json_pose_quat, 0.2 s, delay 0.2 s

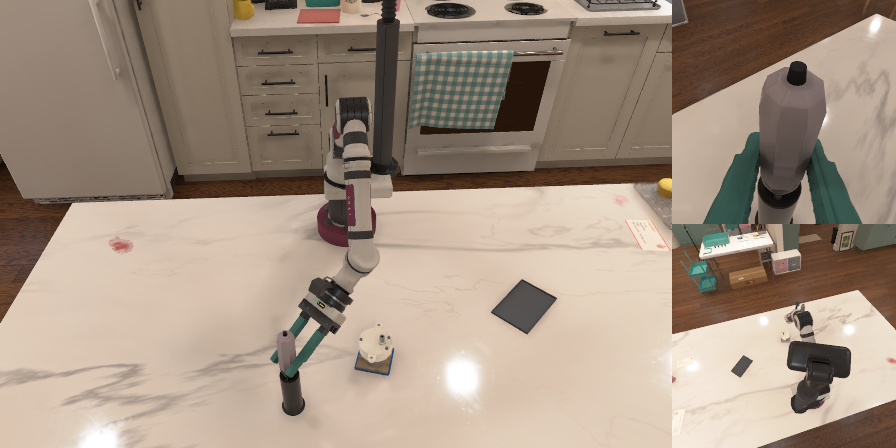R 567 -142 156, 58 -63 -52, -73 -68 0, 32. Camera 1133 -48 964, -77 1 -64, 3 100 -2
{"arm": {"position": [0.567, -0.142, 0.156], "rotation": [0.197, 0.800, -0.348, 0.447], "gripper": 0.032}}

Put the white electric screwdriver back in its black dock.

{"arm": {"position": [0.567, -0.138, 0.157], "rotation": [0.197, 0.800, -0.347, 0.448], "gripper": 0.000}}
